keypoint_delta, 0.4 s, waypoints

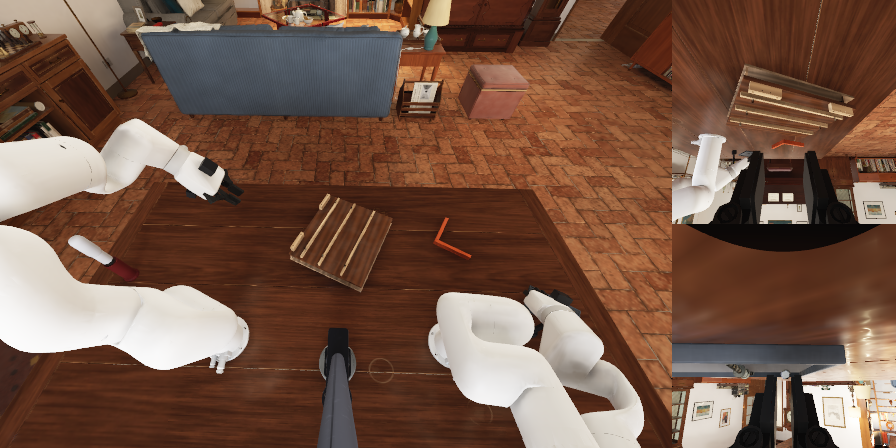R 646 765 274, 41 64 65, -84 0 54, 10. L -312 549 510, 64 77 -2, 3 0 100, 30. Camera 799, 0 81 59, 100 0 0

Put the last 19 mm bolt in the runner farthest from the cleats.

R500502500504499498496499503
